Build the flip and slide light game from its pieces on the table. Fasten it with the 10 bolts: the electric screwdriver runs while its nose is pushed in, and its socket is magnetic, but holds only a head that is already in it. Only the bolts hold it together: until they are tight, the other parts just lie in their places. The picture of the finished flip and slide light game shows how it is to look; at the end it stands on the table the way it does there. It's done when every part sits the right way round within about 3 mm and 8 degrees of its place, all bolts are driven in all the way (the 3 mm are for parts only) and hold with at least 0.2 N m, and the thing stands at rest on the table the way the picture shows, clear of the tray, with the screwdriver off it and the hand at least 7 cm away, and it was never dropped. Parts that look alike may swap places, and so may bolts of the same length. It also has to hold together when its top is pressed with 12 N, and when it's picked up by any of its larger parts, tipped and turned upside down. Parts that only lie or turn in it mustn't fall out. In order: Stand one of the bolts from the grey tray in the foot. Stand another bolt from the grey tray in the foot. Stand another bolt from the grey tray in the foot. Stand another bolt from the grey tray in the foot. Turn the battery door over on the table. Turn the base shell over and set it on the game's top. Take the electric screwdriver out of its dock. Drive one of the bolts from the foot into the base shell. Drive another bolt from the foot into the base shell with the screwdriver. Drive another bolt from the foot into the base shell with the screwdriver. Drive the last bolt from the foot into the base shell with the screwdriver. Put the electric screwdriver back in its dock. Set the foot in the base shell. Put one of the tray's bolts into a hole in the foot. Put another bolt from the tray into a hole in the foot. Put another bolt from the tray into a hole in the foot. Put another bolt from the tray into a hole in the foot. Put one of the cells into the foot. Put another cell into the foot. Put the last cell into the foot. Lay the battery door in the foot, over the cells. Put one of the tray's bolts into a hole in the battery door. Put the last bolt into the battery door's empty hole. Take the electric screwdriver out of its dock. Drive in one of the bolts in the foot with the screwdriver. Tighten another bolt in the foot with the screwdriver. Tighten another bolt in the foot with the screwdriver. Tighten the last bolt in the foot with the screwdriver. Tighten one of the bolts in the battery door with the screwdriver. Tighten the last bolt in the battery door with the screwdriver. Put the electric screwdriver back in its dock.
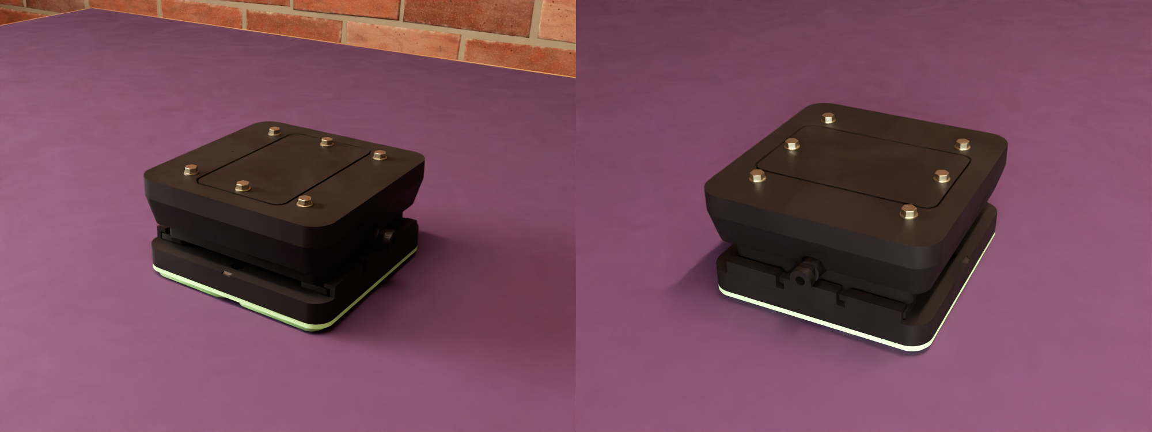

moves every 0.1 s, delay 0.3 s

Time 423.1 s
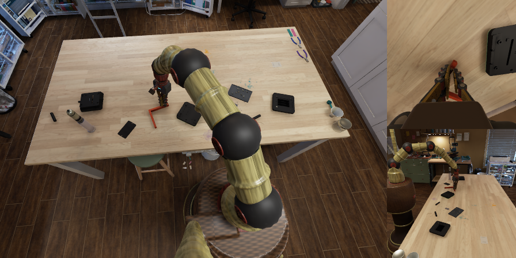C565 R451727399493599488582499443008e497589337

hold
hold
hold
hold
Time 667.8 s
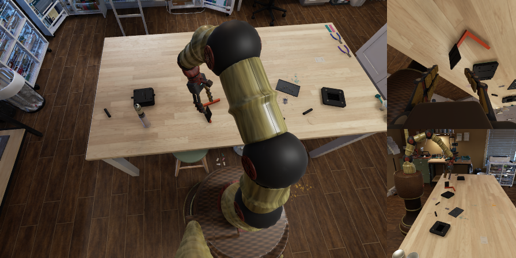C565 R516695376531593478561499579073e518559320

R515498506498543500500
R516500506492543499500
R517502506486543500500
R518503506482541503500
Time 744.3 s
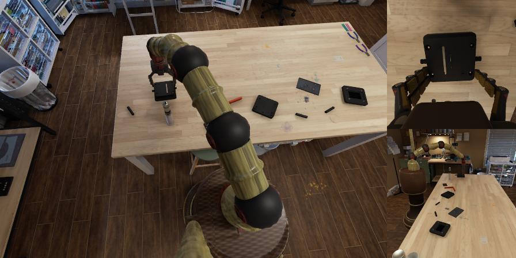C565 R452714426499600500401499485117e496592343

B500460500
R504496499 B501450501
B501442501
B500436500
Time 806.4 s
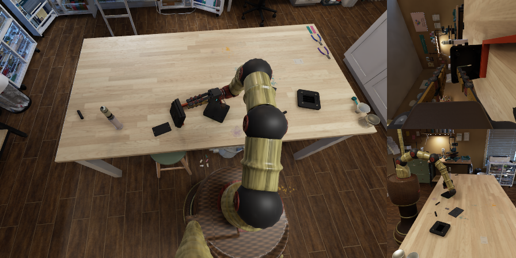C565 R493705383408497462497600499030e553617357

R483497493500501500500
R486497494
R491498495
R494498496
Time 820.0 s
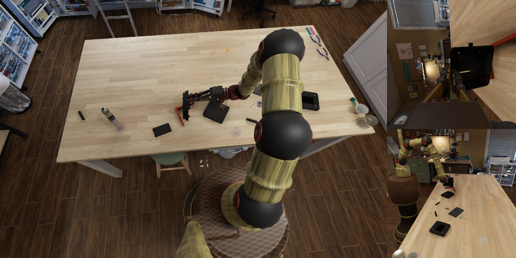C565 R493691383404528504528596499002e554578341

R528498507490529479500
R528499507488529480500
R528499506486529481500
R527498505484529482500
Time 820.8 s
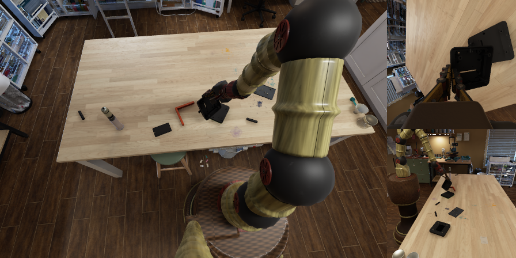C565 R516690389461581544552559438002e545543309

R509498501494509496500
R510498500494509496500e495497509
R509499500494509497500e496499510
R508499501494509498500e497501509
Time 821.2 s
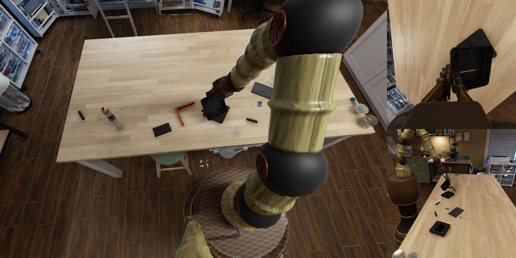C565 R522690390478590539543545421002e541538308

R508500501494508498500e497503508
R508500501494508498500e498504508
R509501500494508498500
R509500500495508498500e499504508
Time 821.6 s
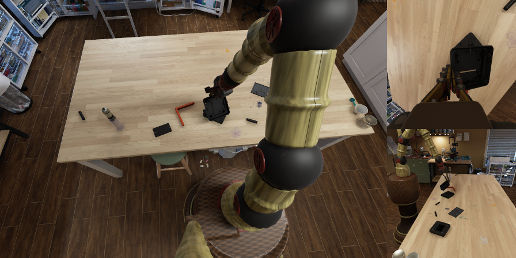C565 R525691390486593533535536413002e540538310

R509500500495507498500
R509499500494508498500
R514500501490513498500
R522504502483521497500
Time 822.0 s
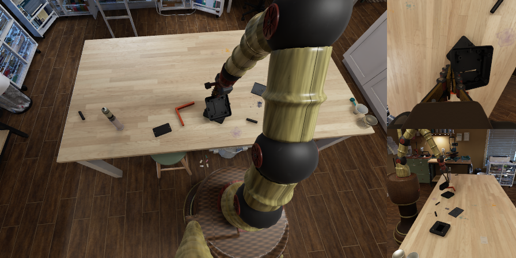C565 R528692391492596527527528408002e539538312

R528508503479527498500
R530512503477529500500
R529519502477529503500
R528526502478529505500
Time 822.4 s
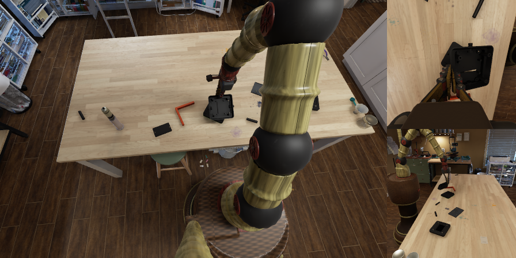C565 R537693392500600506501506400002e541543320

R522534502483524505500
R515538500489516504500
R507531498494508502500
R502516498
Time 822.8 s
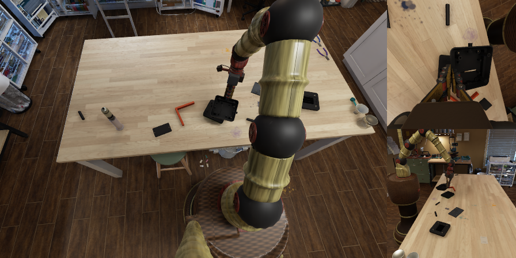C565 R547704393491597477463476410002e549559336

R500504499
R499500499501500500500
R499500499
R500501500
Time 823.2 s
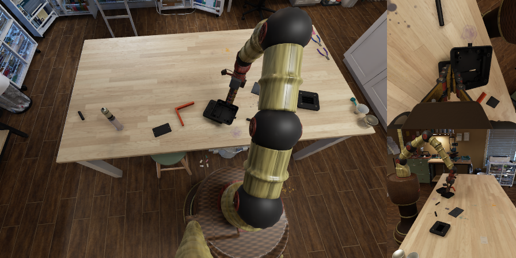C565 R549713392488595473457470415002e552566341

hold
hold
hold
hold
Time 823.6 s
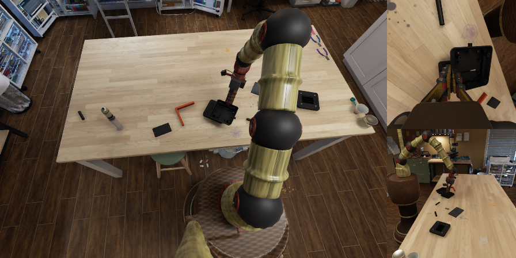C565 R549714393488596473457471415002e552567342

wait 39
R499499499
R497501498
R496503497499501500500
R496504497
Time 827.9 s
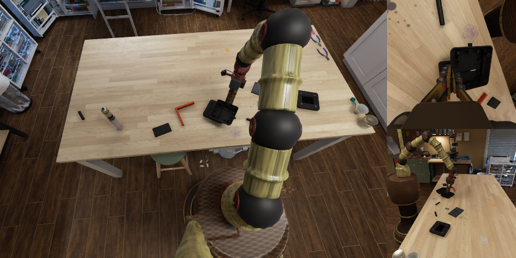C565 R549714393488596473457471415002e552567342

R496504497
hold
hold
hold
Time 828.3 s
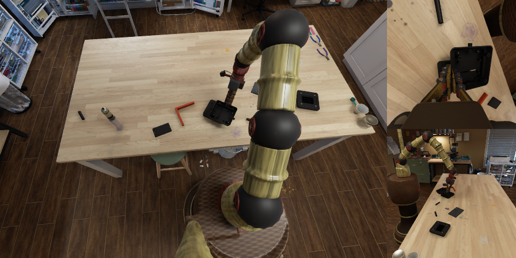C565 R548716392488595473456470415002e551568343

hold
hold
hold
hold
hold
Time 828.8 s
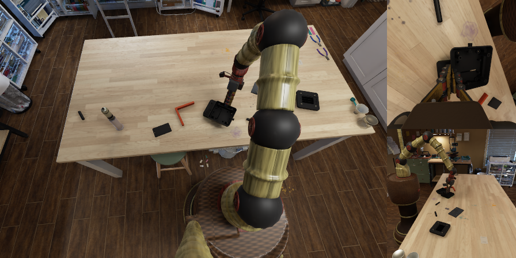C565 R547717392488595473456470415002e551568343

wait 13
R498499503
R495499509
R491500518
R488500525
R487502525
R489502519
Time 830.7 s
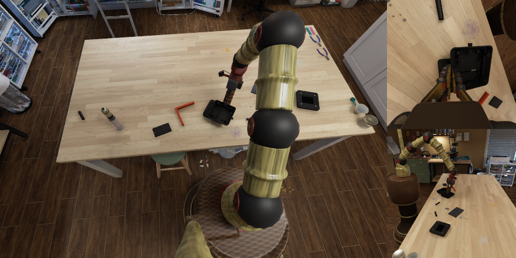C565 R545717396488595473456470415002e550571345

R494503511
R497503505
R499502501
hold
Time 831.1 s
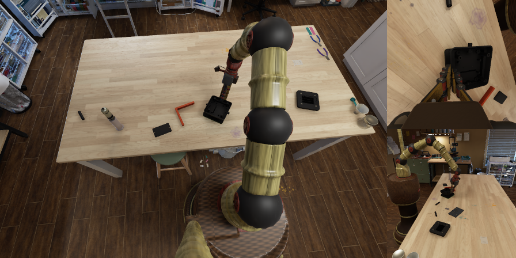C565 R541719404488595472456470415002e547576348

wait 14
R500499499
R500501499
R501502499
R501501499
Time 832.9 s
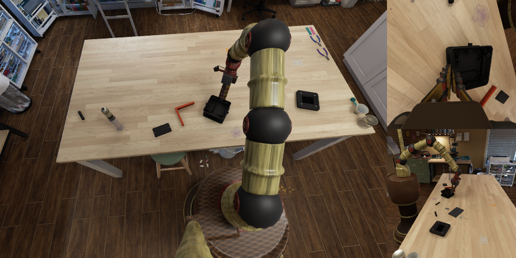C565 R541720405488595473456470415002e547577349

R501500499
R501500499
R500501498
hold
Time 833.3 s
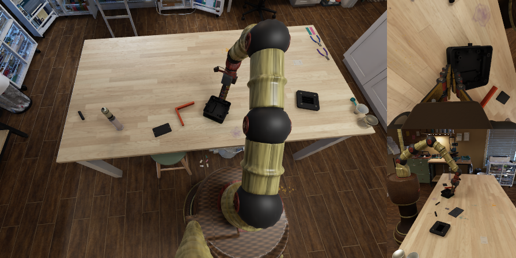C565 R541721405488595473456470415002e547578349

R500500499
R501500500
R501501500
R500501499
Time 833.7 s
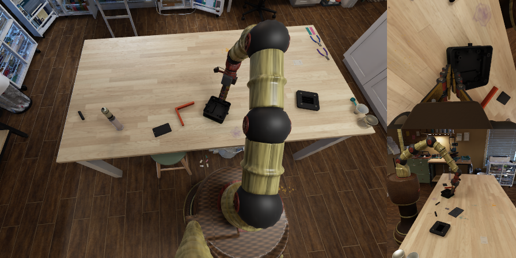C565 R541722405488595473456470415002e547579350

R500501499
R500500500
R500498499
hold
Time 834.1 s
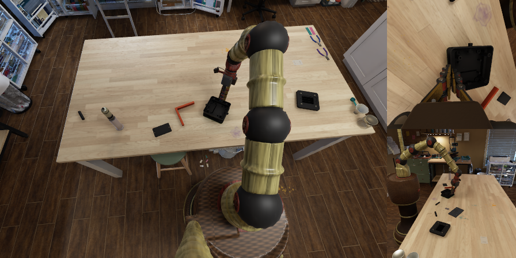C565 R541723405488595472456470415002e547580350

hold
hold
hold
hold
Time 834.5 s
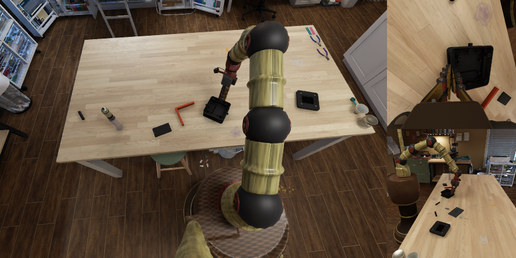C565 R541723405487595473456470415002e547580350

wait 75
R498498500500499500500
R495498500500497500500
R487498500500492501500
R479498499500487501500
R471497497500483500500
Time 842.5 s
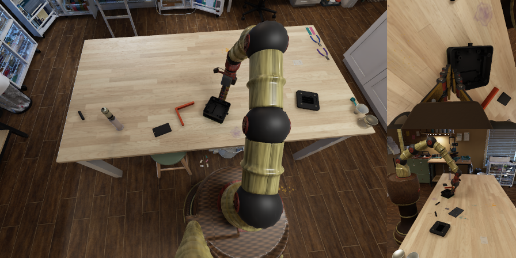C565 R540723405488595473458470414002e546580350

R466497496500480500500
R463497495500478500500
R461498493500478501500
R459498492500478502500
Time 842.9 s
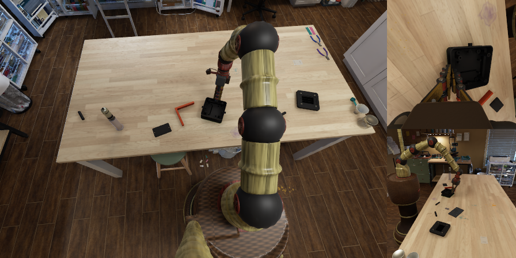C565 R530723405495596471479471407002e538580350

R458499491499479501500
R457498491499480501500
R457498490500481501500
R461498490500484501500
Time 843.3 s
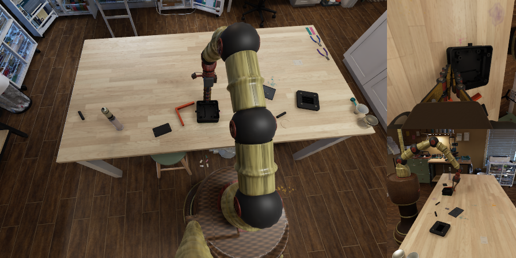C565 R516723403504596471506471405002e528580349

R466498490499487501500
R476499493499492502500
R486498496500496501500
R494498498
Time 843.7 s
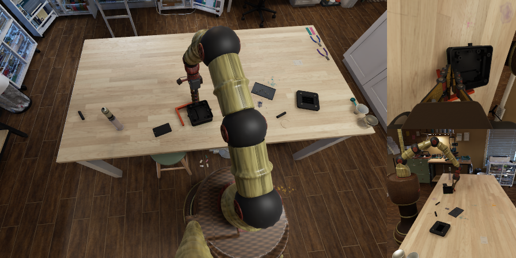C565 R498723399512595473532470410002e514581346

R497498498500500501500
R497498499
R498498499
R498498499500500500500
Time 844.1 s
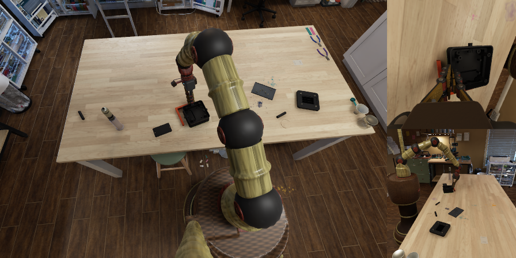C565 R494723398513595473537470412002e511581345

hold
hold
hold
hold
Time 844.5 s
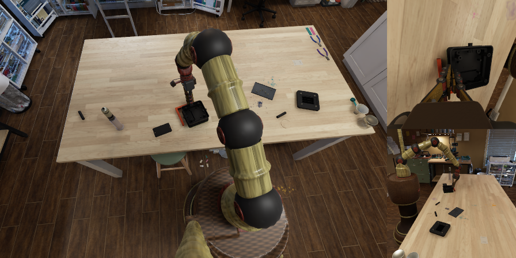C565 R493723398513595473537470412002e510581345

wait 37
R500498500
R497498502
R493498504
R490498505
R490499505
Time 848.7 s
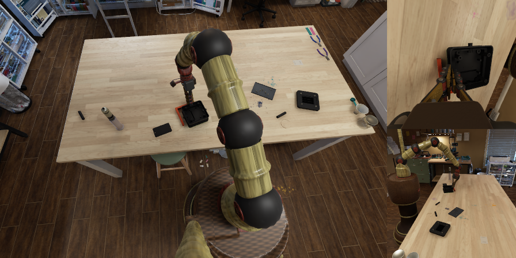C565 R493723398512595473537470412002e510582346

R493499504
R495498502
R497498501
R497498501
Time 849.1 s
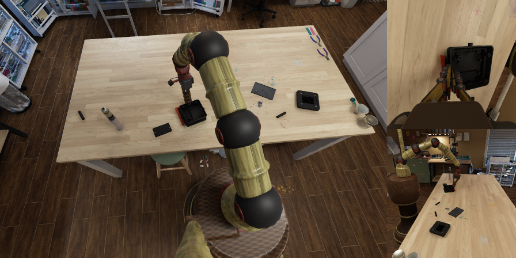C565 R489723400513595473537470412002e508584346

R498498500
R498498500
hold
hold
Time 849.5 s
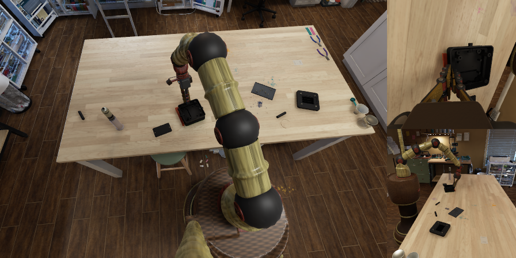C565 R487723401513595473537470412002e508585346

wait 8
R501499499500500500518
hold
hold
hold
hold
R501498499
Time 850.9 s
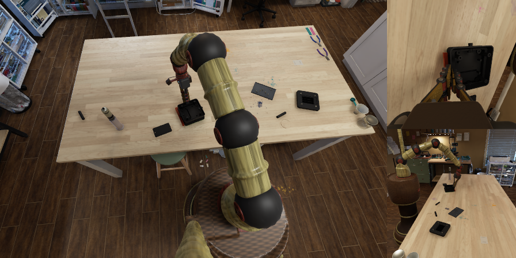C565 R487723401513595473537470412002e507585346

hold
hold
hold
hold
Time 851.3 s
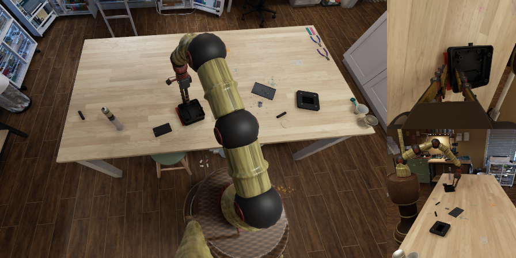C565 R487723401513595473537470412025e508585346

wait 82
R501496499
R501491499
R501481498
R500468497
R499456498
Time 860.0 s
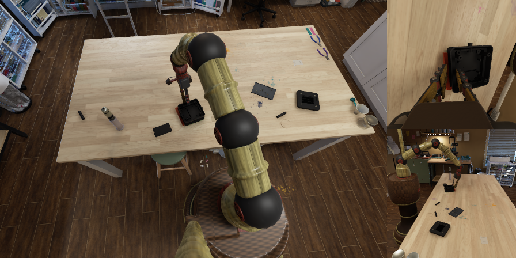C565 R487722401513595473537470412024e508584346

R497448498
R494446498500499501500
R490445497
R486447494501498500500
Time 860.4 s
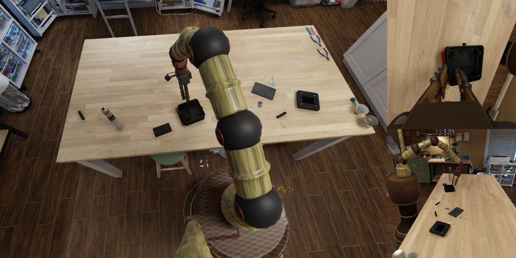C565 R487709400513596473537471412024e509574341

R480448490501498500500
R473451486501497501538
R466456485502497501500
R461464483502496501500
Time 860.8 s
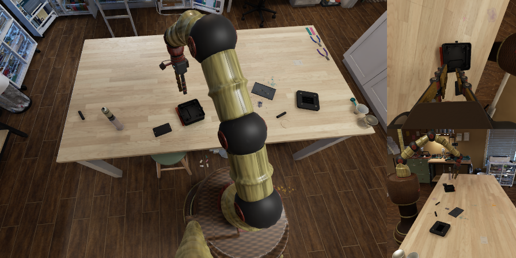C565 R483690400512596475539472412024e509565335

R456472482503496502500
R453479482503495502500
R451486481503495502500
R449491480503495503500
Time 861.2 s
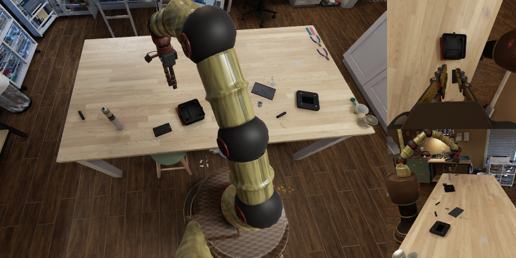C565 R469673394512597479543475413024e505556325

R449496479503495503500
R449498479503495503500
R450499479504495503500
R450498479504494503500
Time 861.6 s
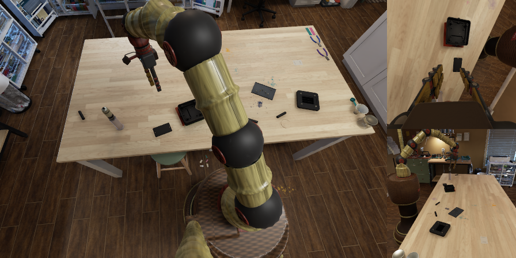C565 R446667386511598485551481416057e495554317

R451498480504494503500
R451499481503495503500
R450499481503495504500
R449500480503495504500
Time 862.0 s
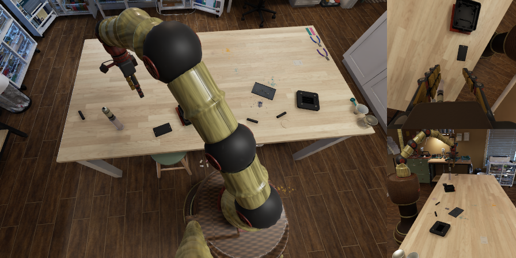C565 R425667378509599491558487419062e486557312

R449500480503495504500
R451502480503495504500
R456504482503495503500
R467505486502496503500
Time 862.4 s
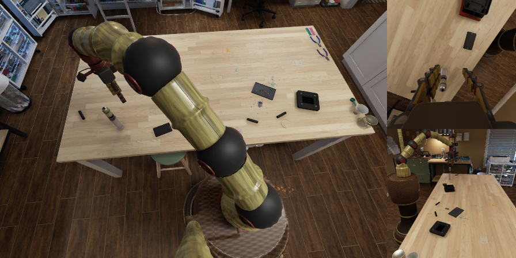C565 R404667370506600496564493423062e476562308

R482504492
R494501497
R500500499501500501500
R500499499
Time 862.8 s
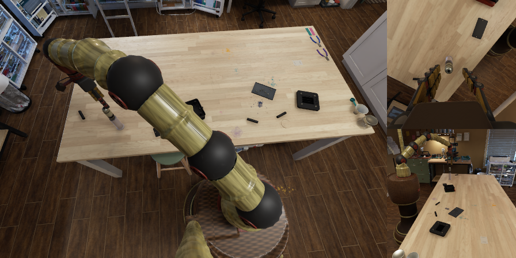C565 R388669365503600499568497427062e470567306

R499499498
hold
R500499499
hold
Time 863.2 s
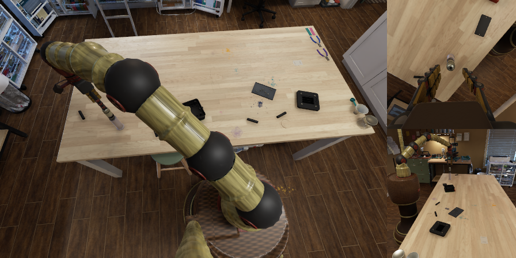C565 R386670364502600500569499427062e469568305

R502498499
hold
hold
hold
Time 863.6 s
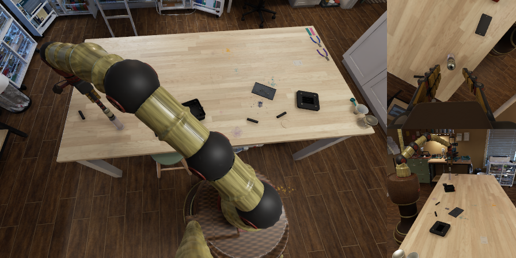C565 R385671364502600500569499427062e468569306

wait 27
R501502499
R501509499
R500520498
R500529498
R501537499
